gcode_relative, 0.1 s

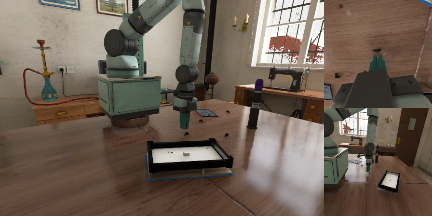R 266 141 38, 0 0 -100, 3 -100 0, 4. Camera 793 -322 307, -81 53 -27, 54 84 2

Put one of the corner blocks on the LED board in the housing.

G91 G1 X0.1 Y-0.2 Z-3.2 A0.0 B0.0 C0.0 S6.1
